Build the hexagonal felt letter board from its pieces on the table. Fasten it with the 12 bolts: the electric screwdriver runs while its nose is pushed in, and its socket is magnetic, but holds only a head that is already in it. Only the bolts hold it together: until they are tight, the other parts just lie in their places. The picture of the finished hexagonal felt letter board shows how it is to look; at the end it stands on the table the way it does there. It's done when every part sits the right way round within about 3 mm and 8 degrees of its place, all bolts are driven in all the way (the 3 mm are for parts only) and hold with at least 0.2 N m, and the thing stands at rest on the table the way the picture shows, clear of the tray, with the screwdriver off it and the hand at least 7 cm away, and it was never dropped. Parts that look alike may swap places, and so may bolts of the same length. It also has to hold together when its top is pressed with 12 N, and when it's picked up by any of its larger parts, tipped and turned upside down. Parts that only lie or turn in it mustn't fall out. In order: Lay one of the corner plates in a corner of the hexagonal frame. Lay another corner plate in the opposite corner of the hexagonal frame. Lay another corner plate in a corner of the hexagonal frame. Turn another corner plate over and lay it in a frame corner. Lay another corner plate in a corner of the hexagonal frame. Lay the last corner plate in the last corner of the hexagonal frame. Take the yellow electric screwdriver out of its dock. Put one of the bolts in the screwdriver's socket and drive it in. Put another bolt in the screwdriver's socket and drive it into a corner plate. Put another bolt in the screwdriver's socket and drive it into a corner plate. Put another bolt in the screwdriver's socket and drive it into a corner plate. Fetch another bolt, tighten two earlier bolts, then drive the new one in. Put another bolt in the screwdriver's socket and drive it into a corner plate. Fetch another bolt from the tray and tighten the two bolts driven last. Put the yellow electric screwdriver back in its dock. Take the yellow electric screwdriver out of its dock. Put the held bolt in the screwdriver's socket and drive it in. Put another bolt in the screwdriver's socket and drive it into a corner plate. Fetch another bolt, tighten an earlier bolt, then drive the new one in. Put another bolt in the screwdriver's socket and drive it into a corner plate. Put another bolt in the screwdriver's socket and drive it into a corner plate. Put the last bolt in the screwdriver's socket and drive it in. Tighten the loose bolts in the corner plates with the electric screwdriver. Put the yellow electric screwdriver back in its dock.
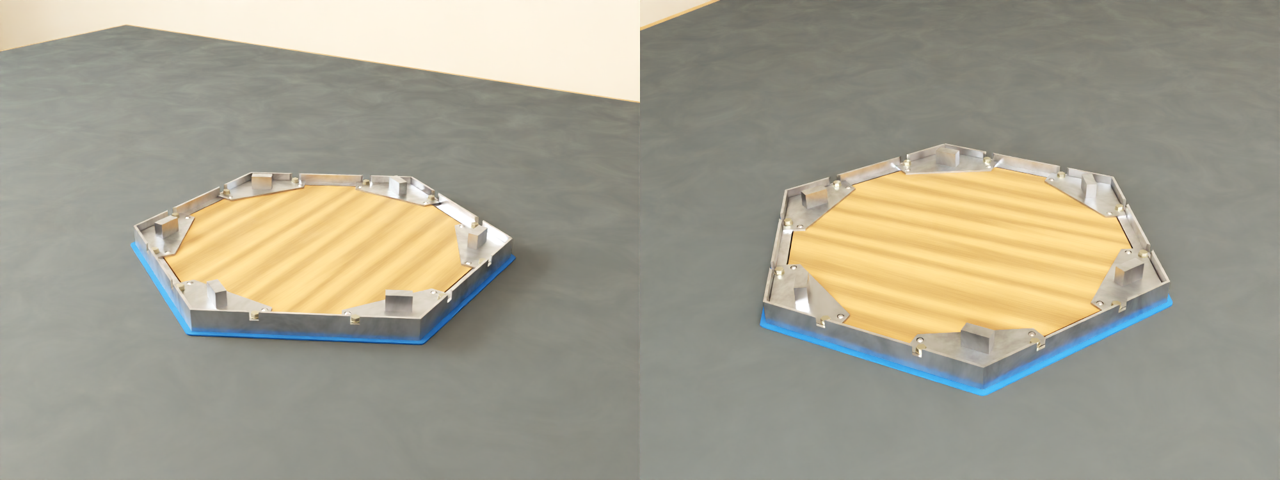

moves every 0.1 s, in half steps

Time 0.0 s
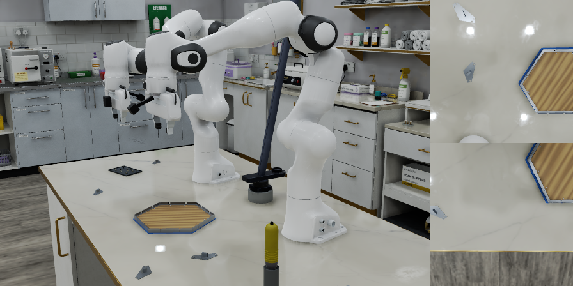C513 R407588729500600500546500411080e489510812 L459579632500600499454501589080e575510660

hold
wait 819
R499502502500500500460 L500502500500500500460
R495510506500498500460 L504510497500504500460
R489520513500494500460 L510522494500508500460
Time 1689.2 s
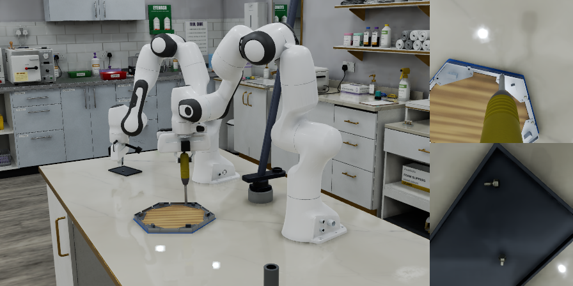C513 R382666848500600500491500400009e448524838 L468629724499600502598500519034e542515656

L503498499
L501494498
hold
L501500498
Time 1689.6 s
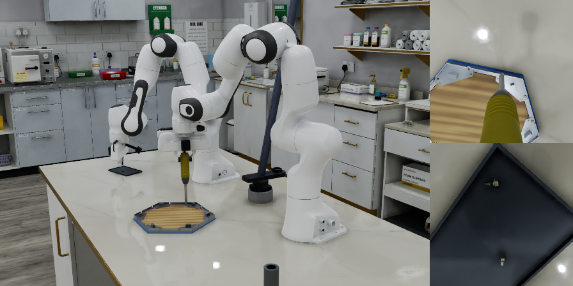C513 R382666848500600500491500400009e448524838 L468628724499600502598500518034e543514656

hold
hold
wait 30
R500502500 L500498500
R500504500 L500496500
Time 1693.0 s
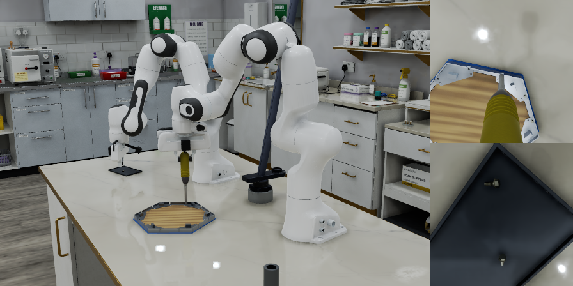C513 R382667848500600500491500400009e448524838 L468628724499600502598500518034e543514656

R500510500 L500490500
R498518499500502500500 L499480502
R499524497500504500500 L499474502
R500522500 L499474502e523494512
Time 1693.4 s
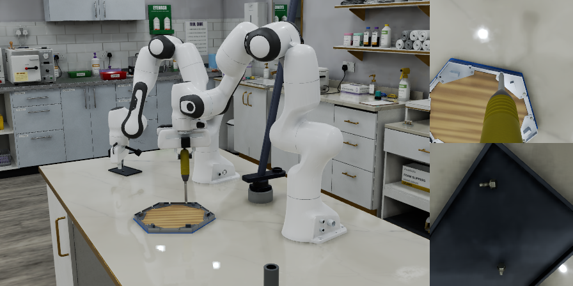C513 R382670847500600500490500401009e445526839 L468625724499600502598500518034e547513659

R500518500500502500500 L499478502
R498512499 L499482502e503498490
R500508500 L499486502
R500506500
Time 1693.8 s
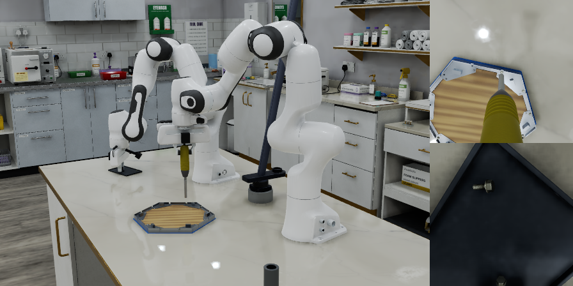C513 R382673848500600500489500401009e442528839 L468621725499600502598500518034e549513658

R500504500
hold
R500502500
hold
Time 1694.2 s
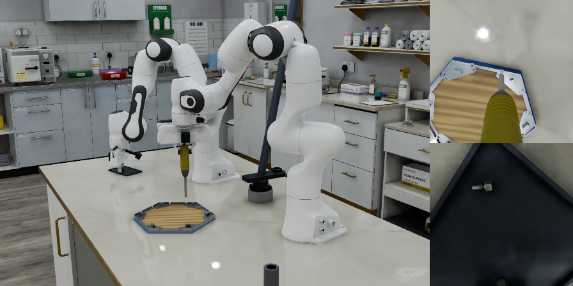C513 R382674847500600500489500401009e442529839 L468621725499600502598500518034e549513657

hold
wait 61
R500500500500500500491
hold
hold
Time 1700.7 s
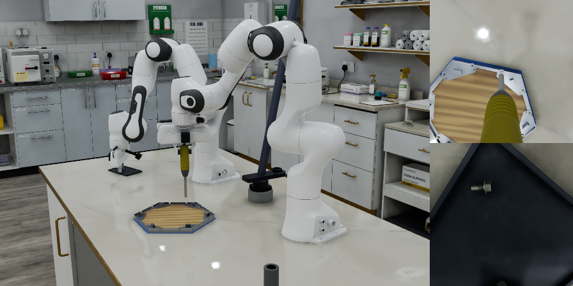C513 R382674847500600500489500401003e442529839 L468621725499600502598500518034e549513657

hold
hold
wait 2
R500496500
R500494500
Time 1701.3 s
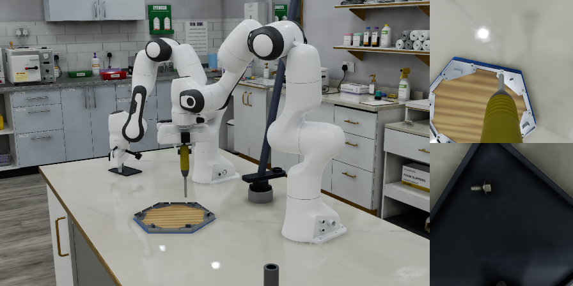C513 R382674847500600500489500401002e442529839 L468621725499600502598500518034e549513657

R500490500
R500486500
R500486500
R500490500
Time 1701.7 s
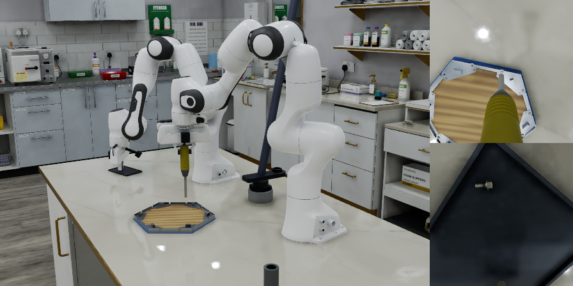C513 R382671847500600500489500401002e444527839 L468621725499600502598500518034e549513657

R500494500
hold
hold
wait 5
R500498500
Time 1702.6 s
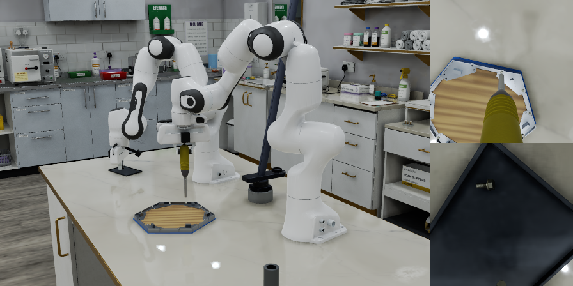C513 R382670847500600500489500401002e444526838 L468621725499600502598500518034e549513657

R500494500
R502488496500502500500
R505484485496504496500
R511480470491506491500
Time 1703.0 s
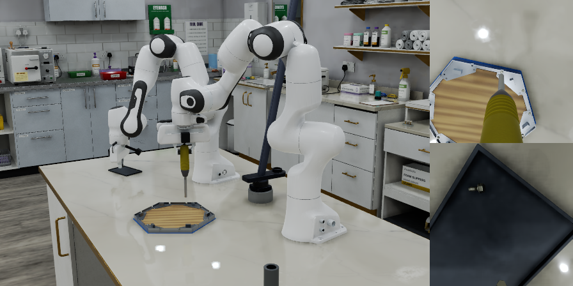C513 R383668845502600498487498401002e446525838 L468621725499600502598500518034e549513657

R519478454486510488500e526484497
R526480435483514485500
R532484418481516479500
R537486409479516476500
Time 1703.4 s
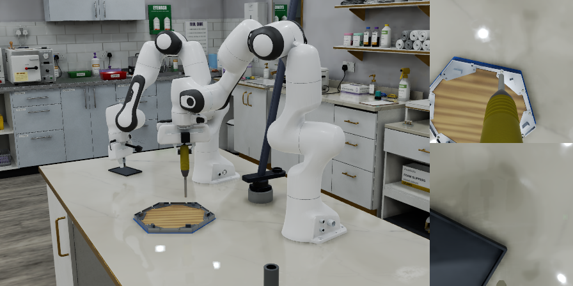C513 R389664830514598484475488404002e451521835 L468621725499600502598500518034e549513657

R538486407477516475500
R536486406477516475500
R534486405479516474500
R534486405479516474500e497500496
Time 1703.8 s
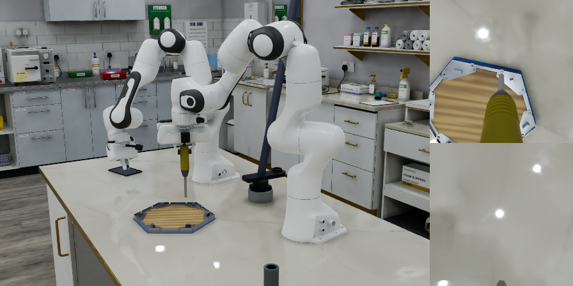C513 R397661810528590467460480411002e452520831 L468621725499600502598500518034e549513657

R537486404479516471500
R537486404479516471500
R534486405481514470500
R534486405481514470500
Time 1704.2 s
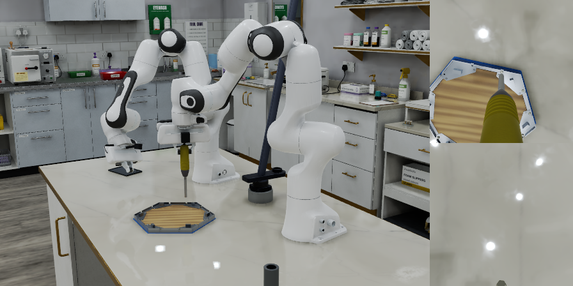C513 R405658789541577452446478419002e451520830 L468621725499600502598500518034e549513657

R536486406481514470500
R535486408482512469500e473518513
R535486408482512469500
R536486406482512469500
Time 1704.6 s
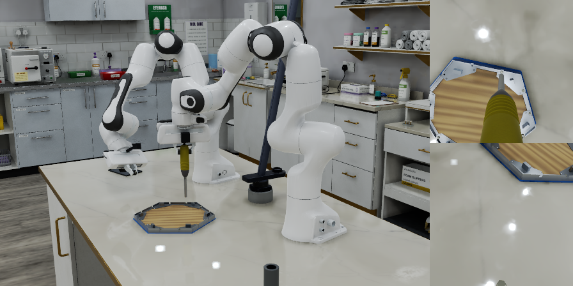C513 R412654769551560439433482427002e445524832 L468621725499600502598500518034e549513657

R536486406485510468500e461532516
R537486409485510468500
R535486408485510468500
R533486412485508468500
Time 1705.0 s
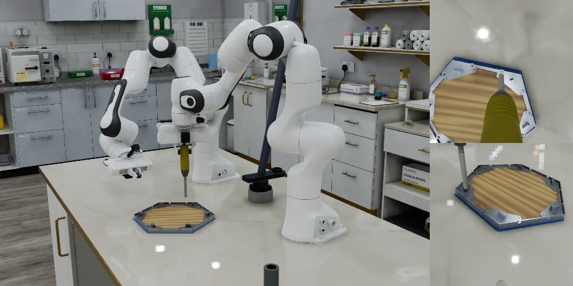C513 R420651749559540430426493434002e437531834 L468621725499600502598500518034e549513657

R530488423488506471500
R523490440490504479500
R516494459494502486500
R508498475496502491500
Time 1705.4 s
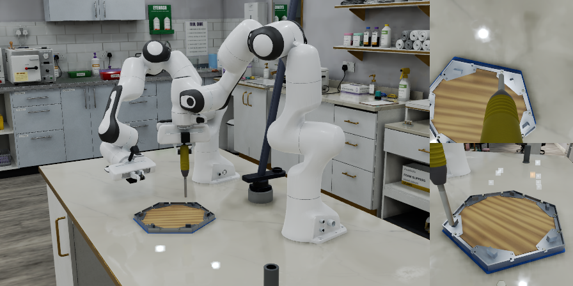C513 R425649737562527426423499436002e429538834 L468621725499600502598500518034e549513657

hold
R501500498
hold
hold
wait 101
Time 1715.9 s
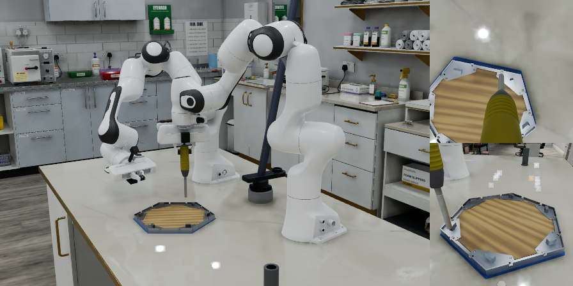C513 R425649737562526426423500436002e429539834 L468621725499600502598500518034e549513657

L500498500500498500500
hold
L500498500502496501500
hold
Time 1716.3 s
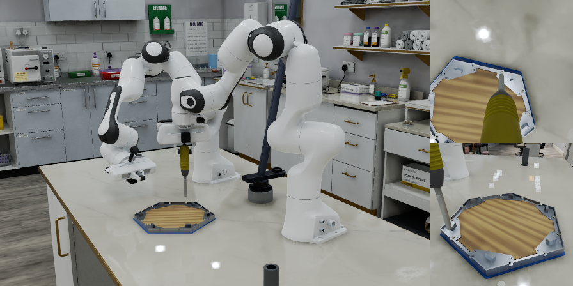C513 R425649737562526426423500436002e429539834 L468621725499600503598501520034e549513657

L500498500500496500500
L500498500501496498500
hold
hold
hold
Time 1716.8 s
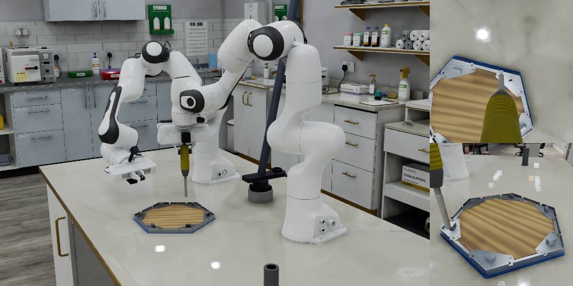C513 R425649737562526426423500436002e429539834 L468621725499600503598500522034e549513657

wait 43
L500500500
L501506498
L500512496
L499516497
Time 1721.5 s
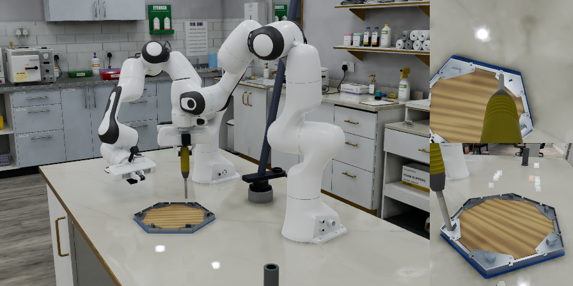C513 R425649737562526426423500436002e429539834 L468622724500600503598500522034e549513658

L500516500
L500514500
L500514500
L499510502
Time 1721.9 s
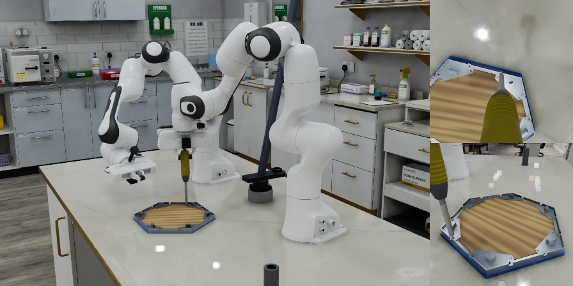C513 R425649737562526426423500436002e429539834 L468627724500600503598500522034e546513658

L499506502
hold
L500502500
hold
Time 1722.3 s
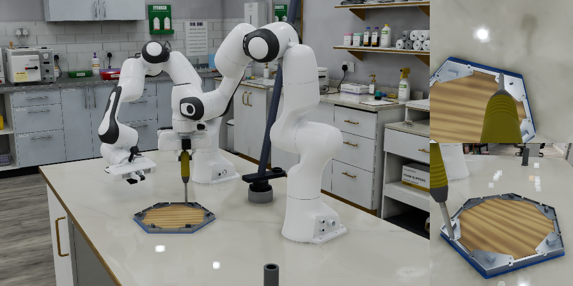C513 R425649737562526426423500436002e429539834 L468627724499600503598500522034e545514657

L500502500
hold
L500502500
hold
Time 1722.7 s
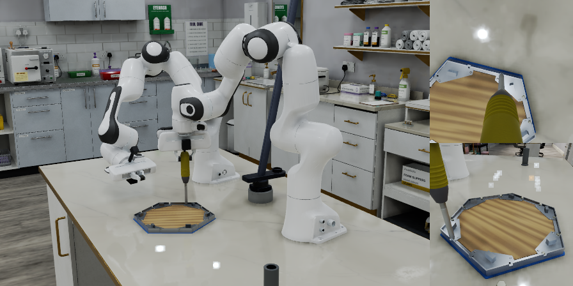C513 R425649737562526426423500436002e429539834 L468628724500600503598500522034e544514657

L500504500
hold
hold
hold
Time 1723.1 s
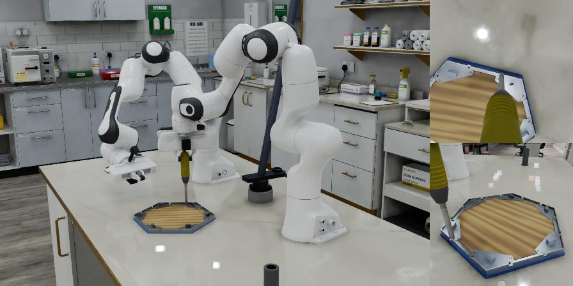C513 R425649737562526426423500436002e429539834 L468628724500600503598500522034e544514657

hold
hold
hold
hold
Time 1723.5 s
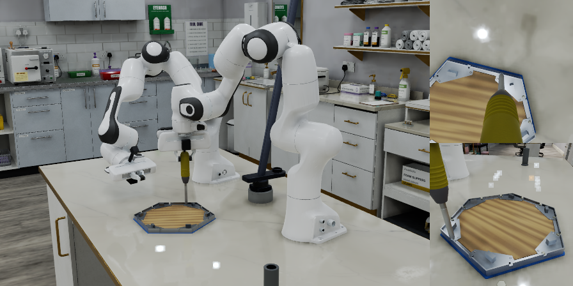C513 R425649737562526426423500436002e429539834 L468628724500600503598500522034e544514657

hold
hold
hold
hold
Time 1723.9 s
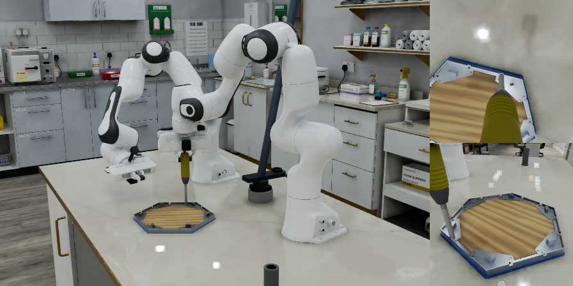C513 R425649737562526426423500436002e429539834 L468628724499600503598500522034e544514657

L500500500500500500500
hold
hold
hold
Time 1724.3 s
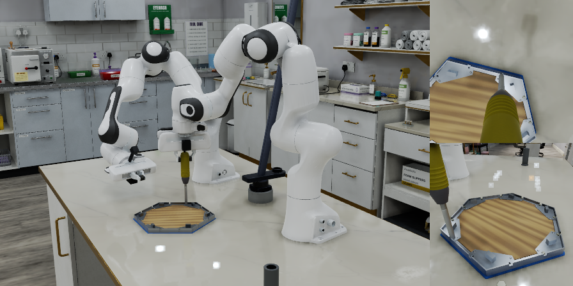C513 R425649737562526426423500436002e429539834 L468628724499600503598500522034e544514657

hold
L500500500
hold
hold
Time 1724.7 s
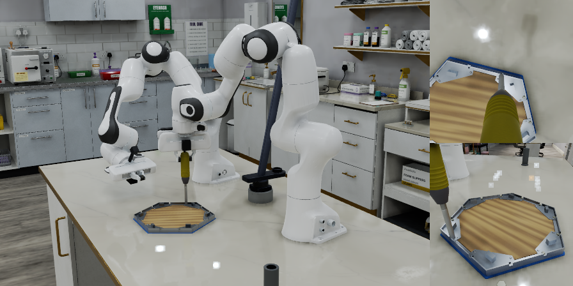C513 R425649737562526426423500436002e429539834 L468628724499600503598500522034e544514657

hold
hold
hold
hold
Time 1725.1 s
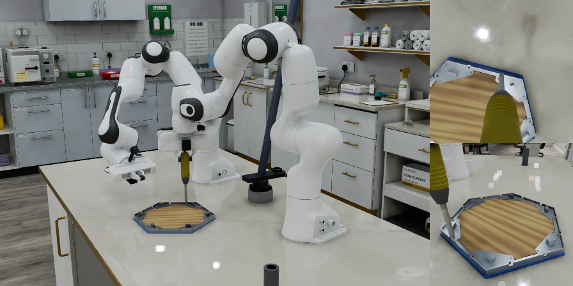C513 R425649737562526426423500436002e429539834 L468628724499600503598500522034e544514657

hold
hold
hold
hold
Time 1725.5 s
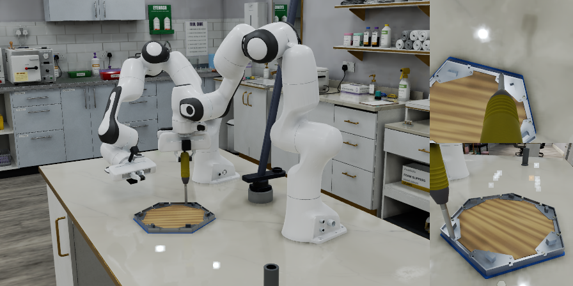C513 R425649737562526426423500436002e429539834 L468628724499600503598500522034e544514657

hold
hold
hold
hold
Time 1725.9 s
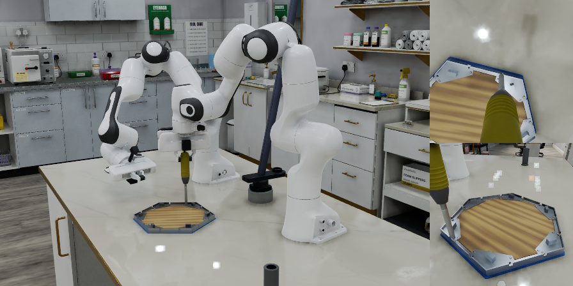C513 R425649737562526426423500436002e429539834 L468628724499600503598500522034e544514657

hold
hold
hold
hold
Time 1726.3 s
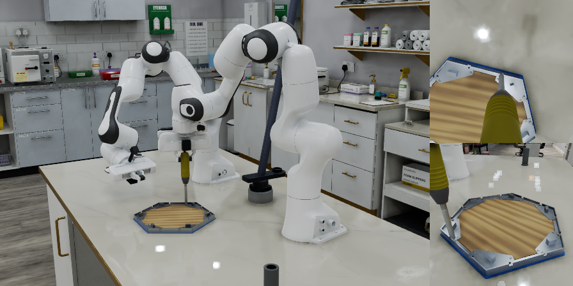C513 R425649737562526426423500436002e429539834 L468628724499600503598500522034e544514657

hold
hold
hold
hold
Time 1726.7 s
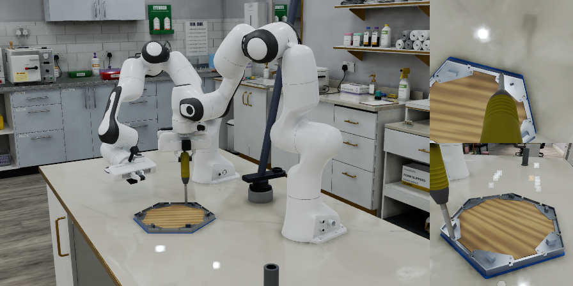C513 R425649737562526426423500436002e429539834 L468628724499600503598500522034e544514657

hold
hold
hold
hold
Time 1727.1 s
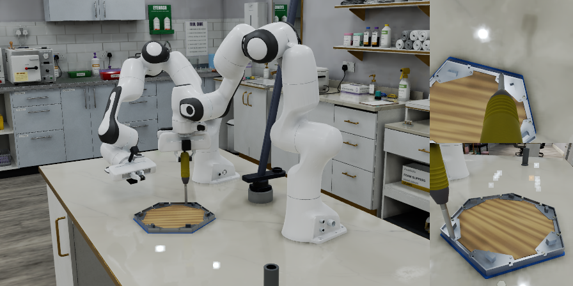C513 R425649737562526426423500436002e429539834 L468628724499600503598500522034e544514657

hold
hold
hold
hold
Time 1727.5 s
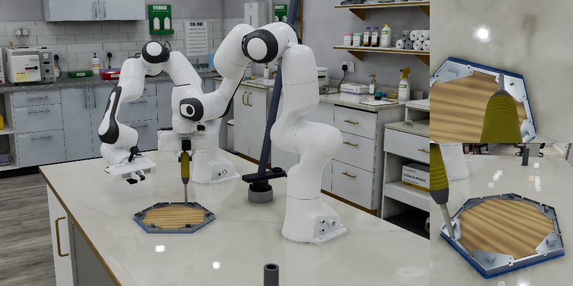C513 R425649737562526426423500436002e429539834 L468628724499600503598500522034e544514657

hold
hold
hold
hold
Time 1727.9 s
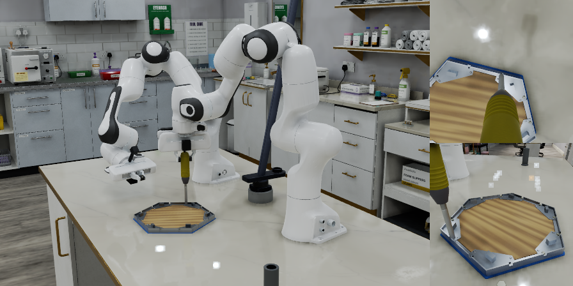C513 R425649737562526426423500436002e429539834 L468628724499600503598500522034e544514657

hold
hold
hold
hold
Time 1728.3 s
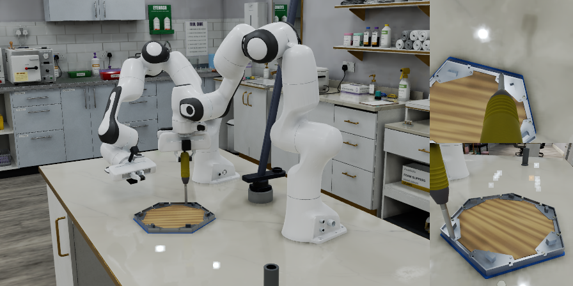C513 R425649737562526426423500436002e429539834 L468628724499600503598500522034e544514657

hold
hold
hold
hold
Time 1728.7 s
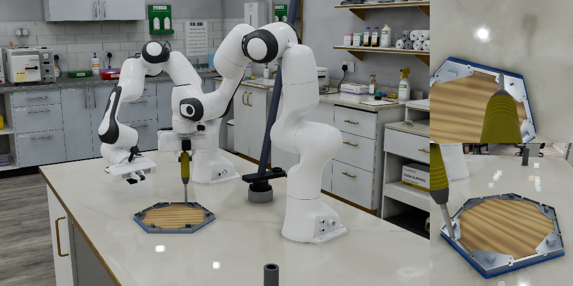C513 R425649737562526426423500436002e429539834 L468628724499600503598500522034e544514657

hold
hold
hold
hold
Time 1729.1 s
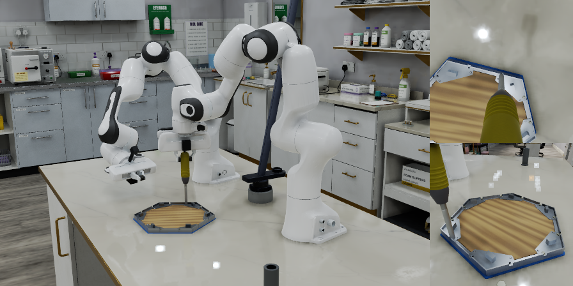C513 R425649737562526426423500436002e429539834 L468628724499600503598500522034e544514657

hold
hold
hold
hold
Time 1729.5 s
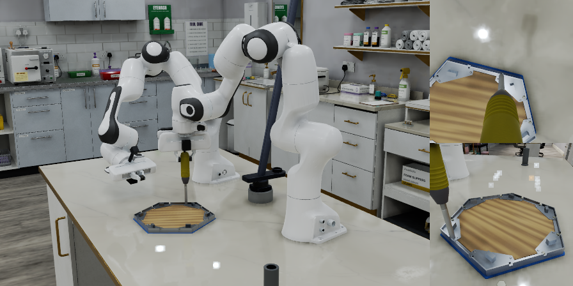C513 R425649737562526426423500436002e429539834 L468628724499600503598500522034e544514657

hold
hold
hold
hold
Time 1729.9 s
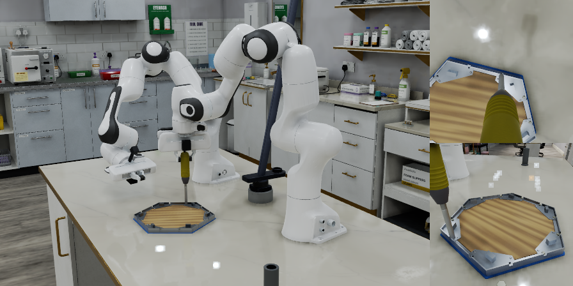C513 R425649737562526426423500436002e429539834 L468628724499600503598500522034e544514657

hold
hold
hold
hold
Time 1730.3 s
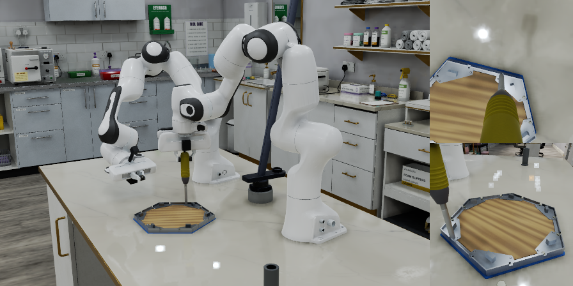C513 R425649737562526426423500436002e429539834 L468628724499600503598500522034e544514657

hold
hold
hold
hold
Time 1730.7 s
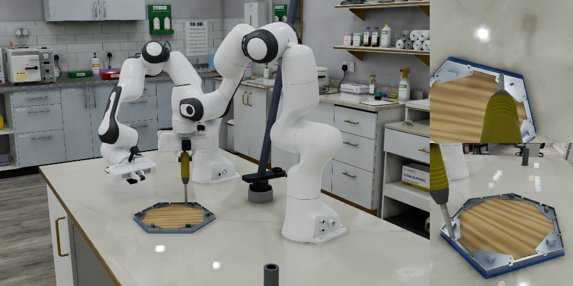C513 R425649737562526426423500436002e429539834 L468628724499600503598500522034e544514657

hold
hold
hold
hold
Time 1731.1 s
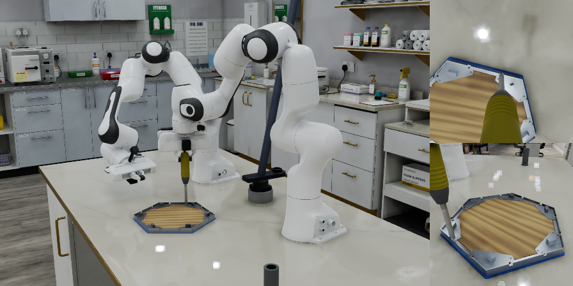C513 R425649737562526426423500436002e429539834 L468628724499600503598500522034e544514657

hold
hold
hold
hold
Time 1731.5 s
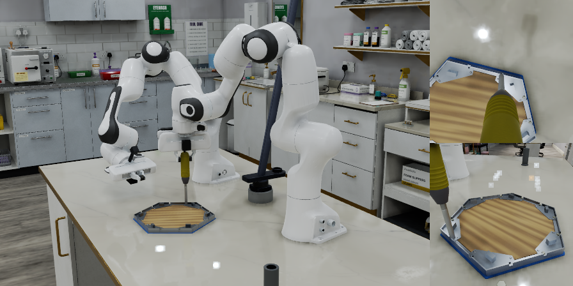C513 R425649737562526426423500436002e429539834 L468628724499600503598500522034e544514657

hold
hold
hold
hold
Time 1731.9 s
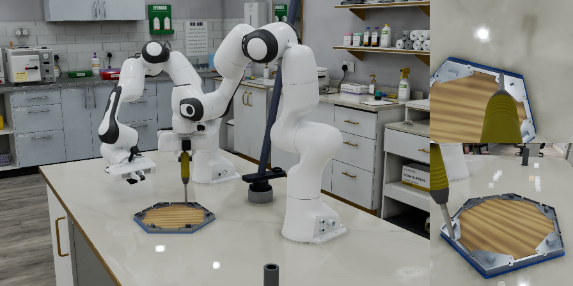C513 R425649737562526426423500436002e429539834 L468628724499600503598500522034e544514657

hold
hold
hold
hold
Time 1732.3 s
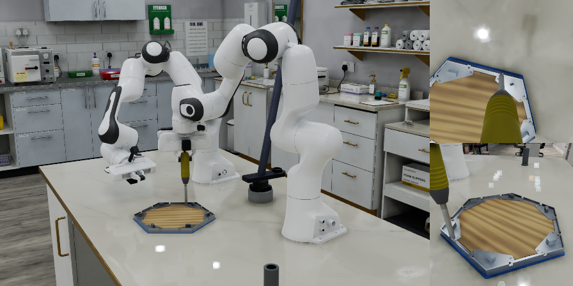C513 R425649737562526426423500436002e429539834 L468628724499600503598500522034e544514657

hold
hold
hold
hold
